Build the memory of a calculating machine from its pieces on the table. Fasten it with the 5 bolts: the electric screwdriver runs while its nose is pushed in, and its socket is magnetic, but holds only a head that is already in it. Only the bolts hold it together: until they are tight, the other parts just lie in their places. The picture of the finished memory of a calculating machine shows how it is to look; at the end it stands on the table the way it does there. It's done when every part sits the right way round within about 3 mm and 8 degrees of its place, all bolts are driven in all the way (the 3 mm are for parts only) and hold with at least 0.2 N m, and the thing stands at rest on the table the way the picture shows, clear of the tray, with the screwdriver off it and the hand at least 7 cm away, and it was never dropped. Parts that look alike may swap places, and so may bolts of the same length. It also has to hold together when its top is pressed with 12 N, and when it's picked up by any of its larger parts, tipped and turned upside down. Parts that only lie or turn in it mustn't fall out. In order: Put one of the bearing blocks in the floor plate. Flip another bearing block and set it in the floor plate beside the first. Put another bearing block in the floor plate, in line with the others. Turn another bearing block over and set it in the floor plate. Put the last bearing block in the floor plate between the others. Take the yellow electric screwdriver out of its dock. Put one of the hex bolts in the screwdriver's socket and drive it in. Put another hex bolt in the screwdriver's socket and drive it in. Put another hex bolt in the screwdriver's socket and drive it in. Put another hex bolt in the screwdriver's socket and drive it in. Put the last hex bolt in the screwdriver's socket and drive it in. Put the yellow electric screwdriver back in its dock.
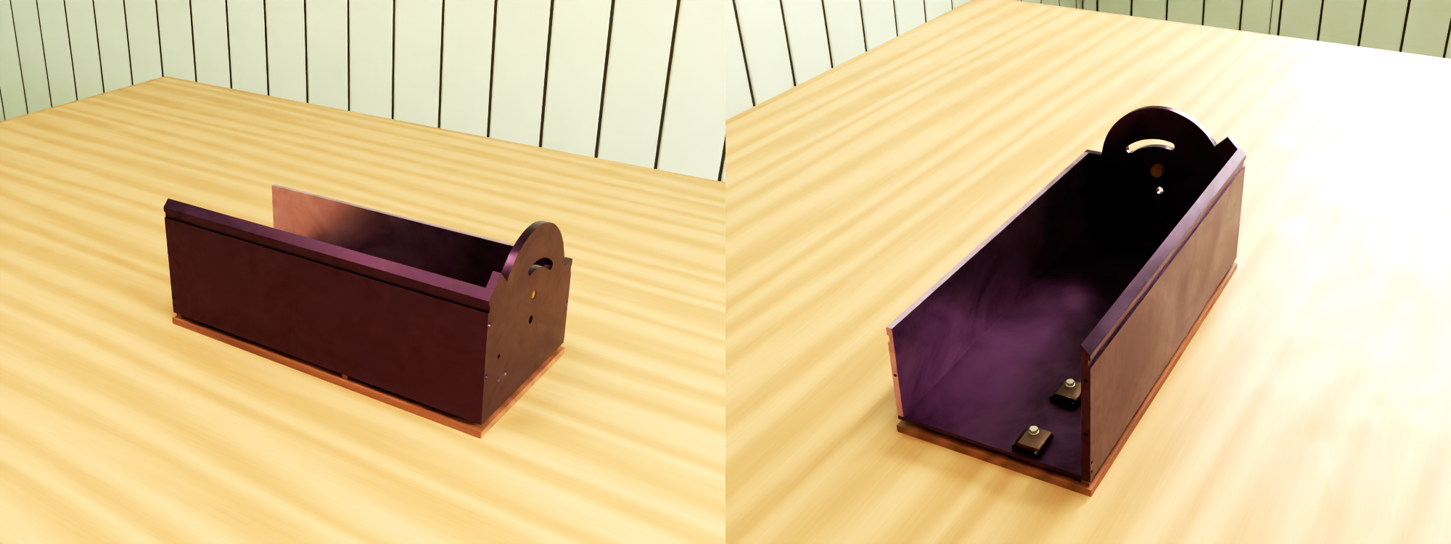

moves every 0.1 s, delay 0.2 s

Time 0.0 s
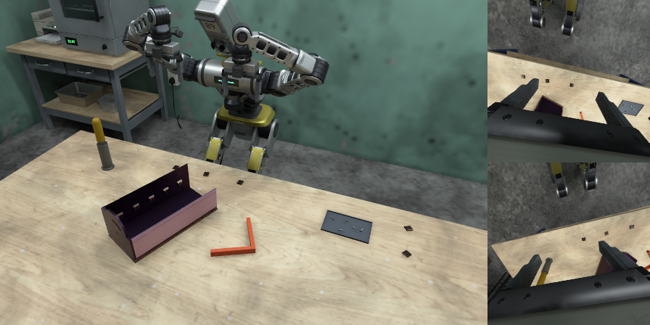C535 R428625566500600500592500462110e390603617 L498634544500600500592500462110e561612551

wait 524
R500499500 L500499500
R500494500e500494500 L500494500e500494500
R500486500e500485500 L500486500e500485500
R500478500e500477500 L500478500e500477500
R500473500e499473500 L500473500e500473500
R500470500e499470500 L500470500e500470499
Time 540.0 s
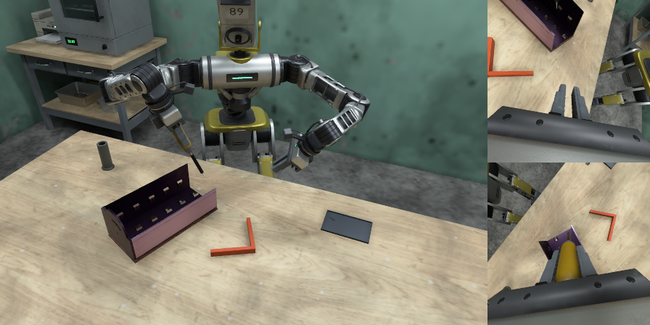C535 R451637468527596512542500409031e397613515 L529667479443578524525488596013e595634528

R458524484498523515500 L548526482484515483500
R463524487497521512500 L546525482486516483500
R470526489497517510500 L546525482487516483500
R478525491497512507500 L545524483488516484500
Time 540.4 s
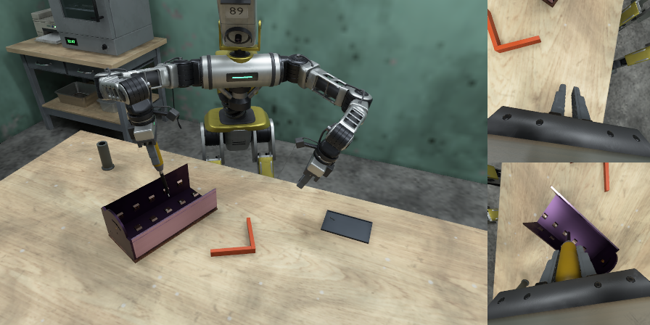C535 R431649461506600502505502400031e392613519 L552680470471595513548503588013e596632529

R487522495498507504500 L542524485490515485500
R493517498499504502500 L535524487492513486500
R498512499 L527523490494510489500
R500508500 L521522492495507492500
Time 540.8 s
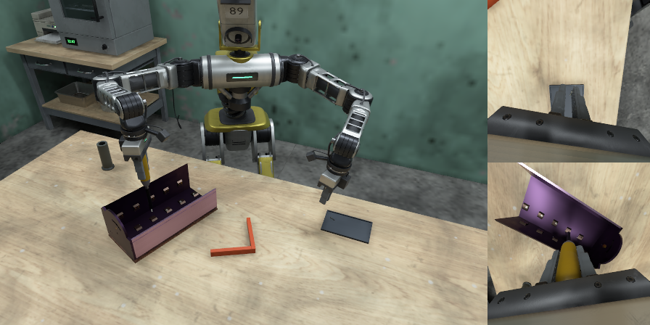C535 R426658459501600500495500400031e390616520 L567689464491600504564503577013e597632530

L513519495497504495500
R500500500500500501500 L507515498498502497500
L502510499499501499500
R501499500500500500500 L500507500
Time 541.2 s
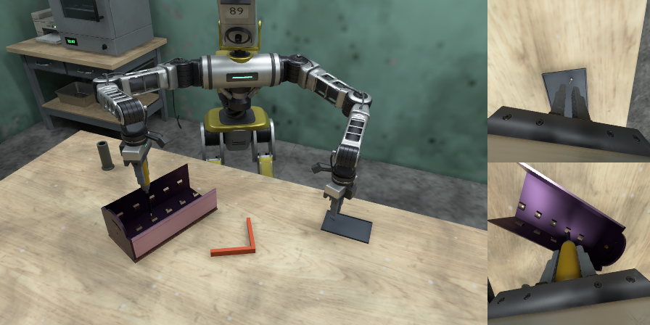C535 R426660459500600500495500400031e390617520 L573697462500600499570501571013e597635530

L499503500
hold
hold
hold
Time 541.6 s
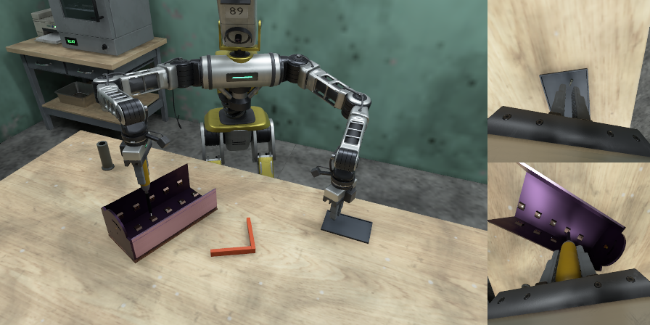C535 R426660459500600500495500400031e390617520 L573699462500600499570501571013e597636530

hold
hold
hold
hold
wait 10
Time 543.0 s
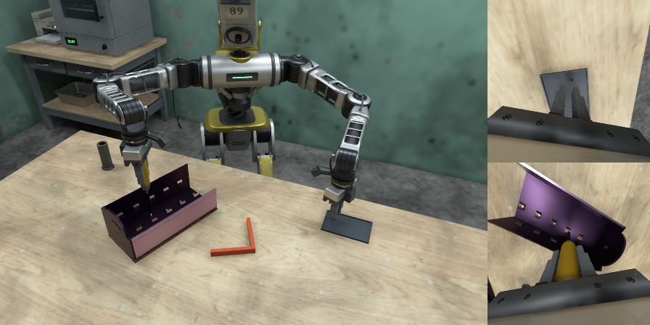C535 R426660459500600500495500400031e390617520 L573699462500600499570501571013e597635530

hold
hold
hold
hold
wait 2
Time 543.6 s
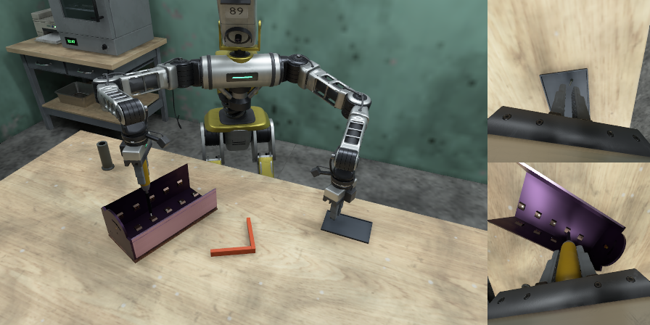C535 R426660459500600500495500400031e390617520 L573699462500600499570501571013e597635530

hold
hold
hold
hold
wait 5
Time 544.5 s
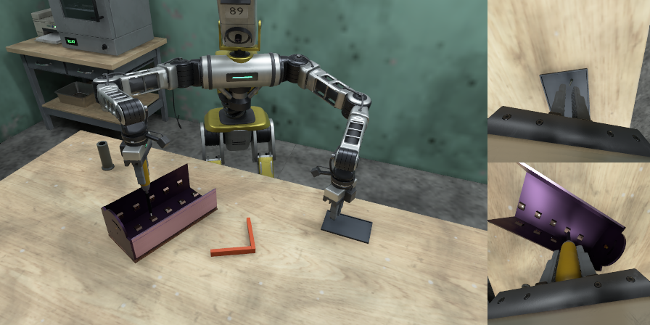C535 R426660459500600500495500400031e390617520 L573699462500600499570501571013e597635530

hold
hold
hold
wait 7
R500501500
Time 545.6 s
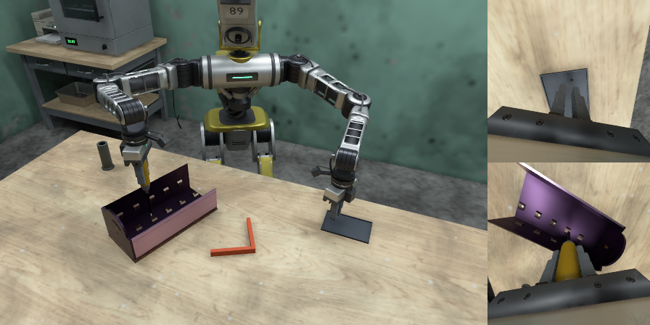C535 R426660459500600500495500400031e390617520 L573699462500600499570501571013e597635530

R500502500
R500503500
R500503500
R500503500
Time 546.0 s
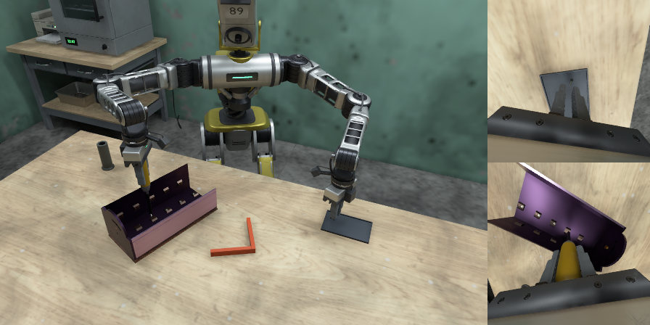C535 R426661459500600500495500400031e390617520 L573699462500600499570501571013e597635530

R500503500
R500503500
R500502500
R500502500
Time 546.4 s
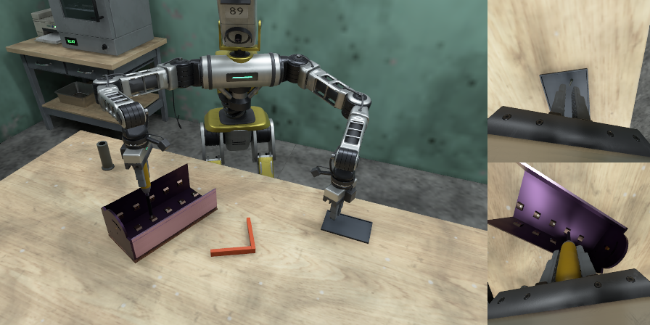C535 R426663459500600500495500400031e390618520 L573699462500600499570501571013e597635530

hold
R500501500
hold
R501501500
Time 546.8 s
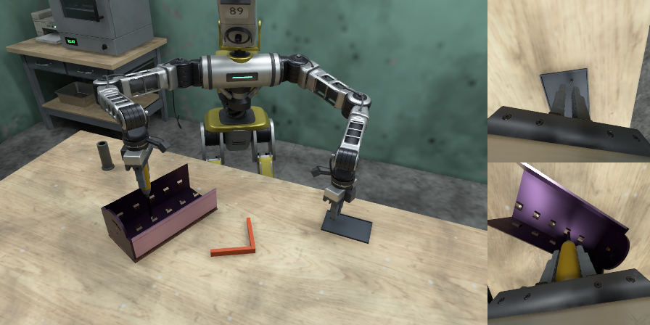C535 R426664459500600500495500400031e390618520 L573699462500600499570501571013e597635530

R501501501
R500501501
R499501501
R498501500
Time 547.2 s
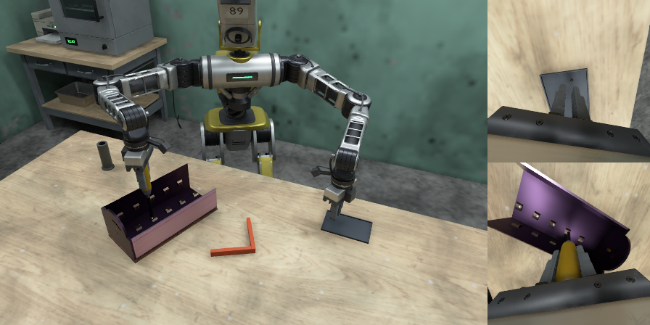C535 R427665459500600500495500400031e390619520 L573699462500600499570501571013e597635530

R499501499
R500501499
hold
R501501500
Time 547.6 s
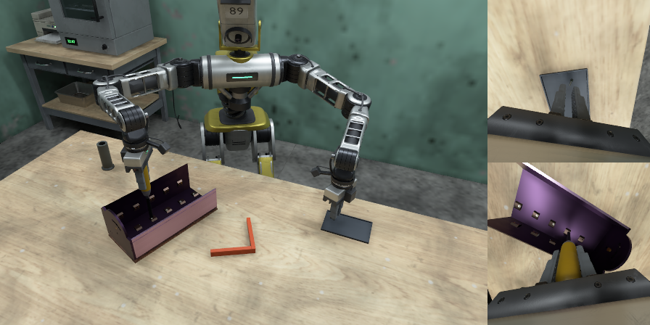C535 R426665459500600500495500400031e390619520 L573699462500600499570501571013e597635530

R501501501
hold
R500500501
R499500501
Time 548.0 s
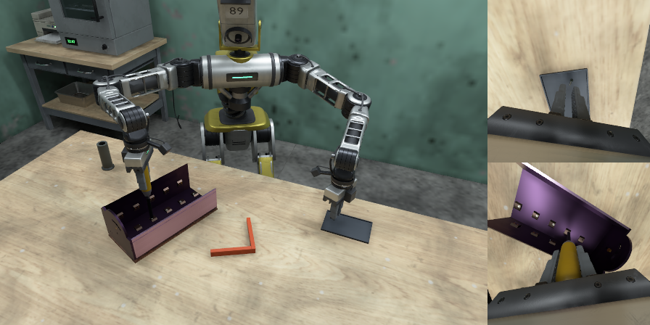C535 R427665459500600500495500400031e390619520 L573699462500600499570501571013e597635530

R499500500
R499501499
hold
R501500499
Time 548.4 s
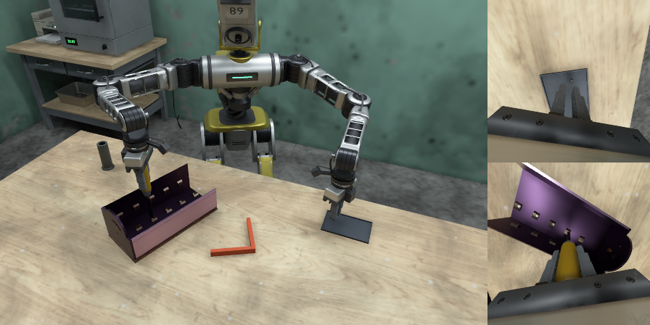C535 R426665459500600500495500400031e390619520 L573699462500600499570501571013e597635530

R501501500
R501500501
R500500501
R499500501
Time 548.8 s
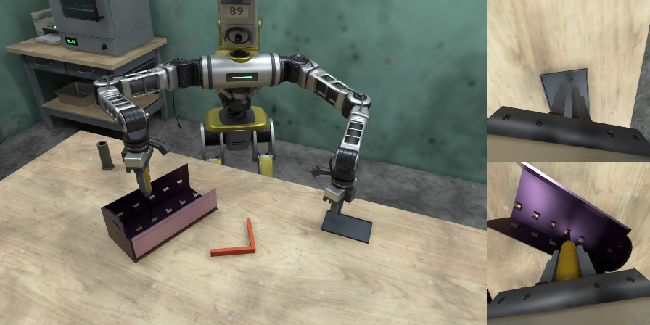C535 R427665459499600500495500400031e390619520 L573699462500600499570501571013e597635530

hold
R499501500
hold
R500500499
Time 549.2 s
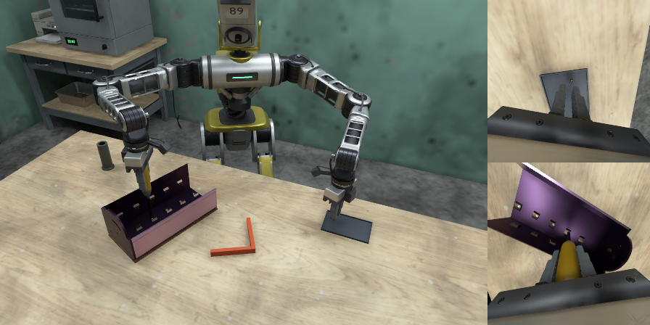C535 R426665459500600500495500400031e389619521 L573699462500600499570501571013e597635530

hold
R500500500
hold
hold
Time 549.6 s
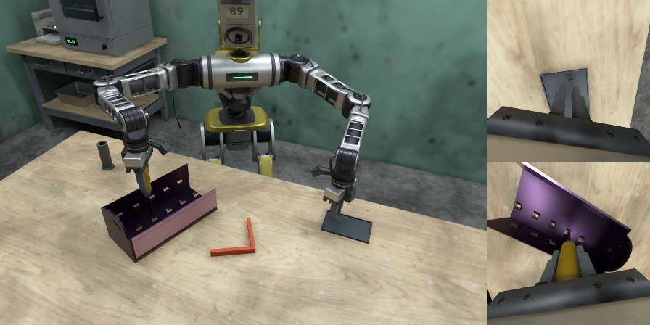C535 R426665459500600500495500400031e390619520 L573699462500600499570501571013e597635530

hold
Re504532496
Le500497499
Re502515498
Le499495499
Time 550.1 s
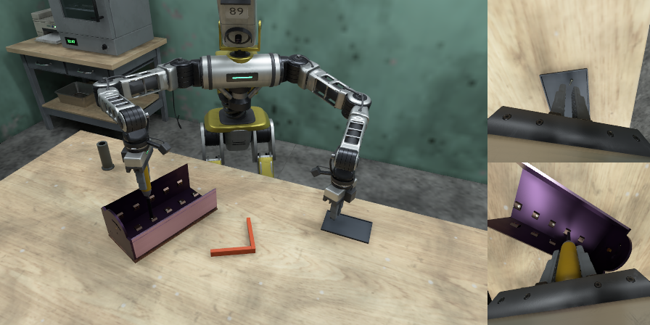C535 R427666459500600500495500400031e391626519 L573699462500600499570501571013e597636530

Re501503500
hold
hold
hold
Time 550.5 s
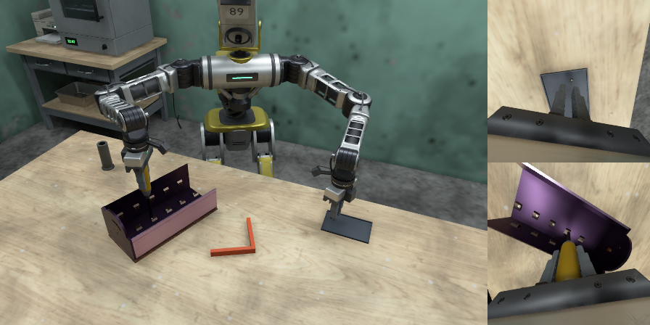C535 R426665459500600500495500400031e391627519 L573699462500600499570501571013e597634530

hold
hold
hold
hold
hold
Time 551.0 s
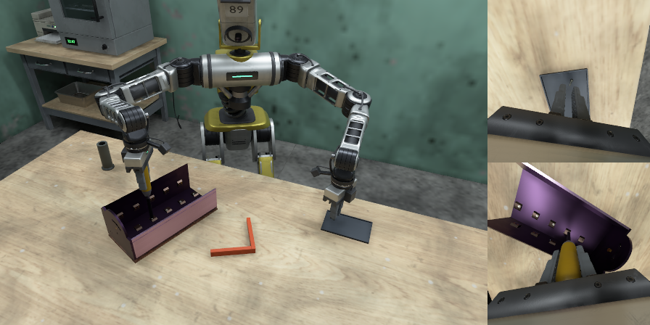C535 R426665459500600500495500400031e391627519 L573699462500600499570501571013e597634530

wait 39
R500502500
R500504500
R500506500
R500506500
R500506500
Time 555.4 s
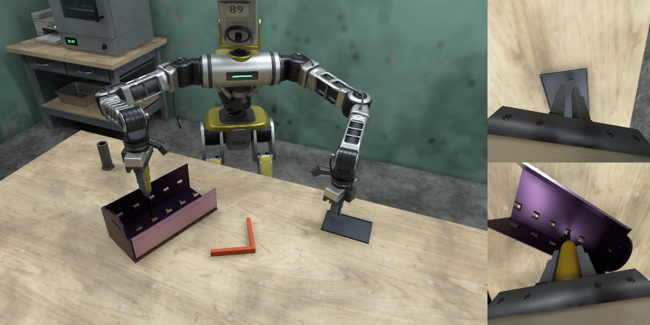C535 R426666459500600500495500400031e391627519 L574699462500600499570501571013e597634530

hold
R500506500
R500506500
R500507500
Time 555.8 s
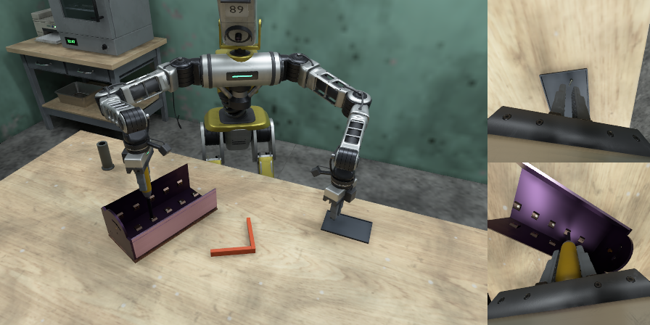C535 R427666459500600500495500400031e391627519 L574699462500600499570501571013e597634530

hold
hold
R499507500
hold
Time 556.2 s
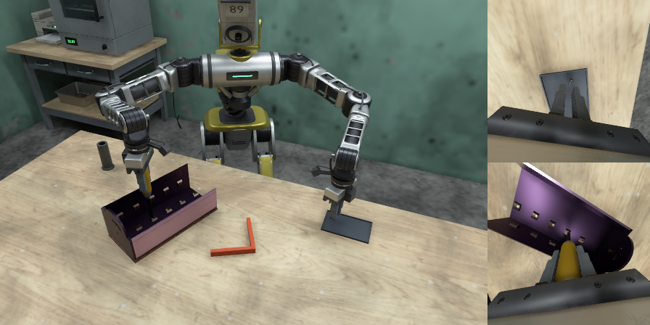C535 R427667459500600500495500400031e391627519 L574699462500600499570501571013e597634530

R500507500
R500508500
hold
hold
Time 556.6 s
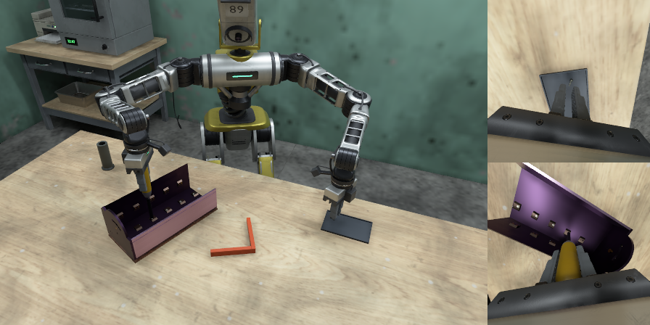C535 R427667459500600500495500400031e391628520 L574699462500600499570501571013e597634530

hold
hold
hold
hold
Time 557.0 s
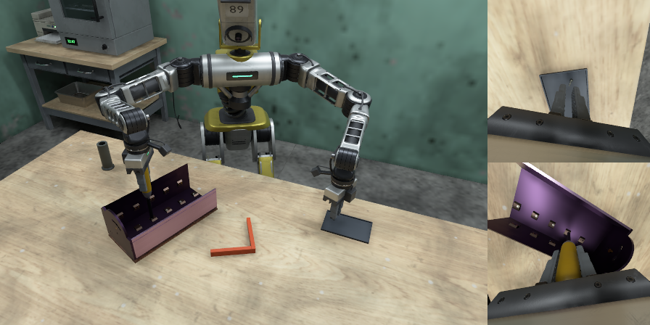C535 R427667459500600500495500400031e391628520 L574699462500600499570501571013e597634530

hold
hold
R500508500
hold
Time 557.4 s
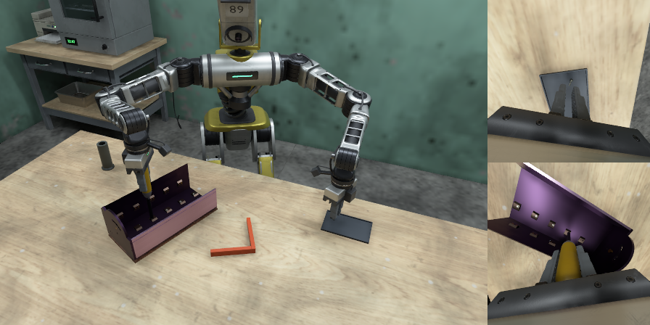C535 R427667459500600500495500400031e391628520 L574699462500600499570501571013e597634530

hold
hold
hold
hold
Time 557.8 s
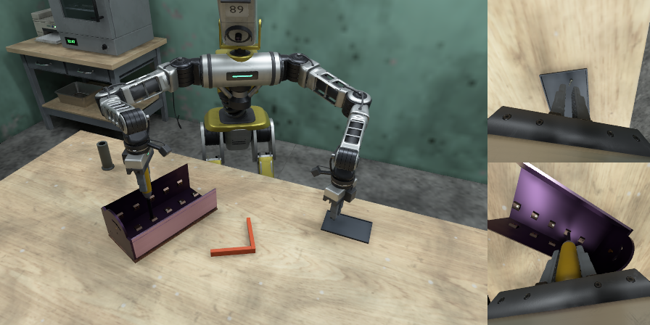C535 R427667459500600500495500400031e391628520 L574699462500600499570501571013e597634530

hold
hold
R500508500
hold
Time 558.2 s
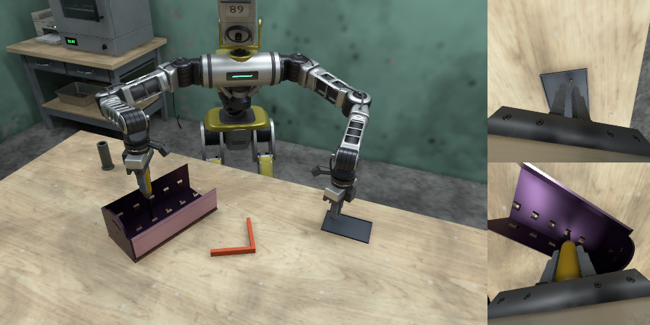C535 R427667459500600500495500400031e391628520 L574699462500600499570501571013e597634530

hold
hold
hold
hold
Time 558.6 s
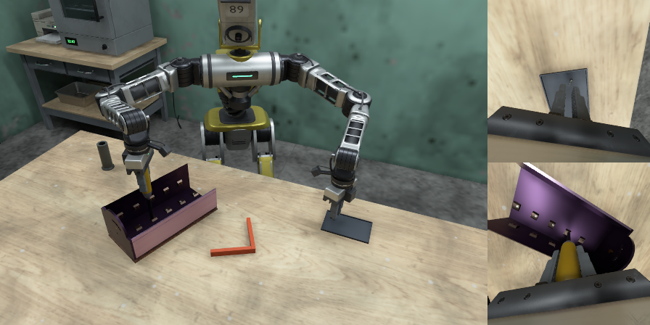C535 R427667459500600500495500400031e391628520 L574699462500600499570501571013e597634530

R500508500
hold
hold
hold
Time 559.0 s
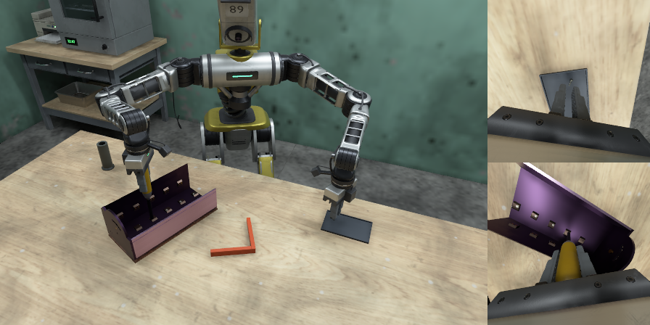C535 R427668459500600500495500400031e391628520 L574699462500600499570501571013e597634530

hold
hold
R500508500
hold
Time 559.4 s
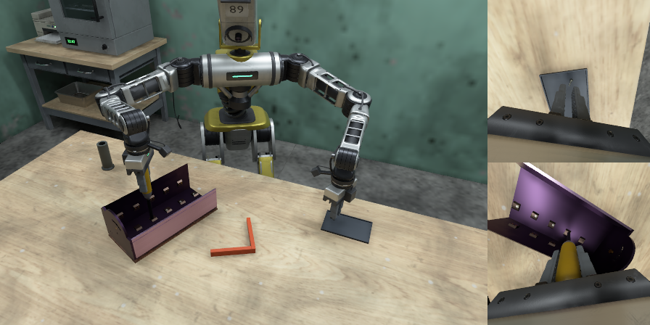C535 R427668459500600500495500400031e391628520 L574699462500600499570501571013e597634530

hold
hold
hold
hold
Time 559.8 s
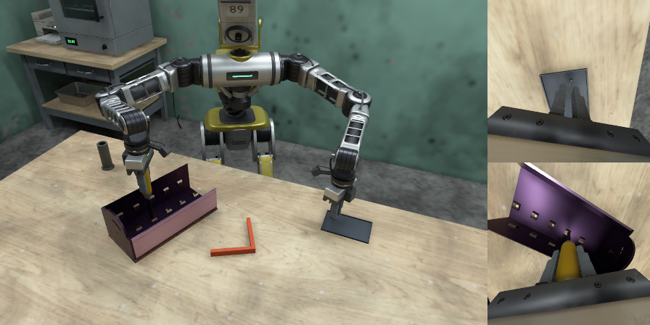C535 R427668459500600500495500400031e391628520 L574699462500600499570501571013e597634530

hold
Re503515500
hold
hold
hold
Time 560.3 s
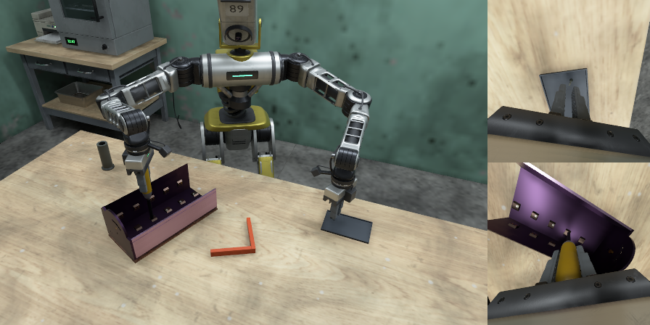C535 R427668459500600500495500400031e392631519 L574699462500600499570501571013e596633530

hold
hold
hold
hold
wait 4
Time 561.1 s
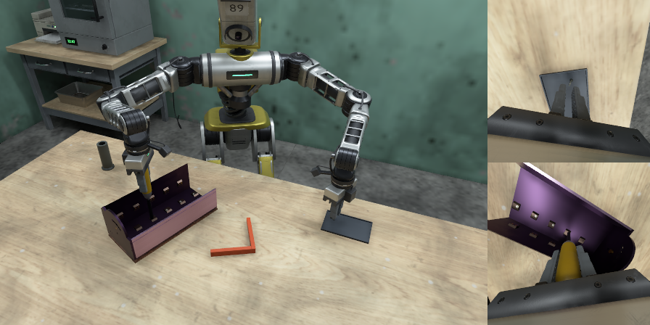C535 R427668459500600500495500400031e392631519 L574699462500600499570501571013e596634530

hold
hold
hold
hold
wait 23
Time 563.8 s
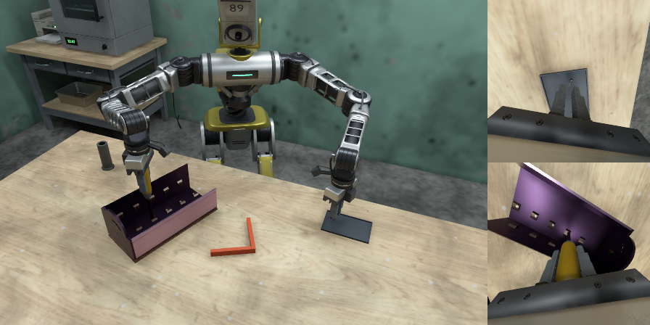C535 R427668459500600500495500400031e392631519 L574699462500600499570501571013e596634530

hold
hold
hold
hold
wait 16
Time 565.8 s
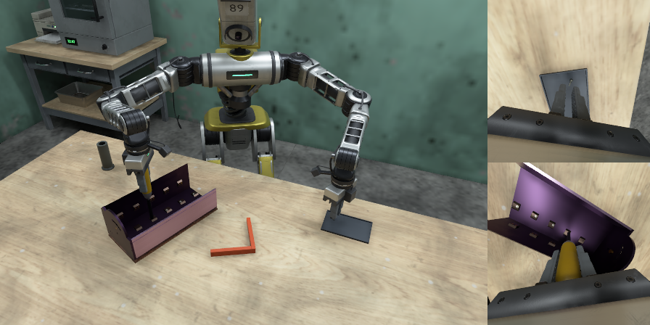C535 R427668459500600500495500400031e392631519 L574699462500600499570501571013e596634530

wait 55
R500507500
R500503500 L500503499500502500500
R500498500 L500506499500503500500
R500493501 L500509500501505500500
R500489501e499492499 L501511500501506499500
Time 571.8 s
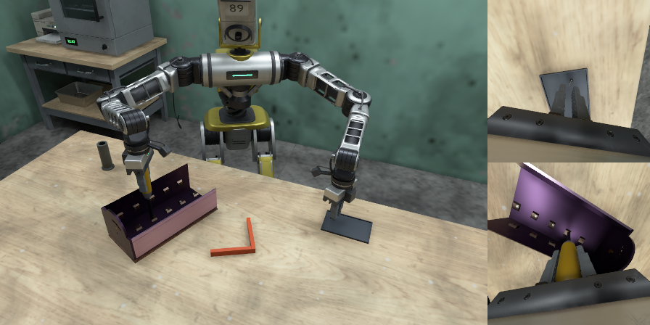C535 R426667459500600500495500400031e392631519 L574700462500600499572501570013e596634530

R500482501e499486499 L501510500
R500479501e500484499 L501508501500502500500
R500481500 L500505500
R500485500e500488499
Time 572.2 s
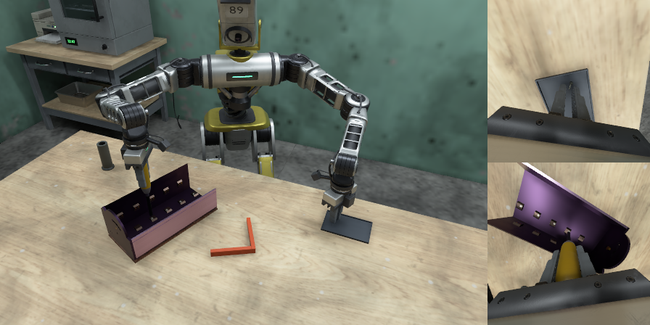C535 R426660459500600500495500400031e391626519 L574704462500600500576500565013e595636529

R500489500 L500502500
R499492499
Re500495500
hold
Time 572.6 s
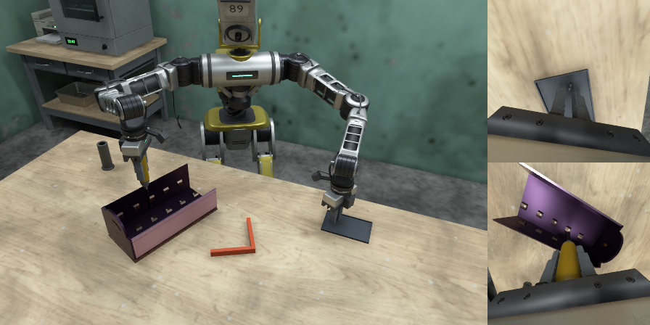C535 R426656459500600500495500400031e392623519 L574704462500600500576500565013e595636529

hold
L500502500500500500487
hold
hold
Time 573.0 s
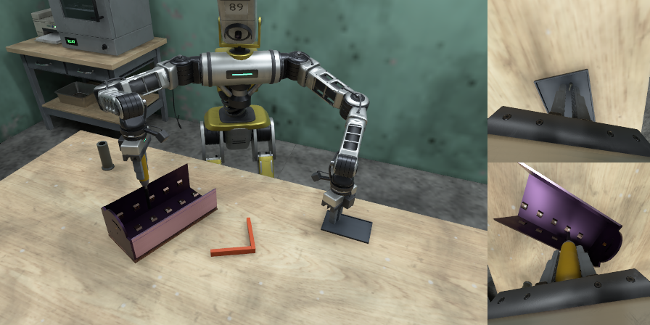C535 R426656459500600500495500400031e391622519 L574704462500600500576500565001e595636529

hold
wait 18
R501499500 L500501500
R503497501500500499500 L500498500
R506495502501500498500e501495499 L500494500
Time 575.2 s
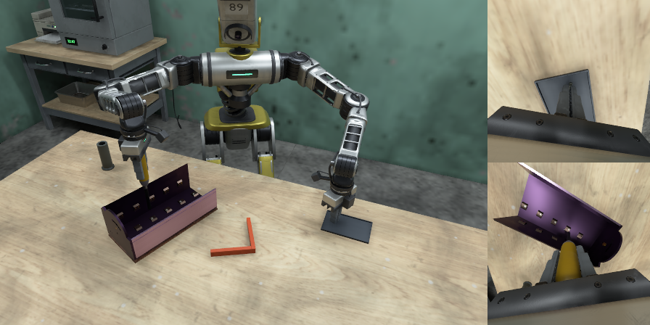C535 R426656459500600500495500400031e391622519 L574704462500600500576500565002e595636529

R509493504502500497500 L497488502500499501500
R513492505502500497500e502493498 L493483503501497503500
R517491507502500496500 L487480505503495505500e503497500
R520488507503500494500e503491498 L481476507505492508500
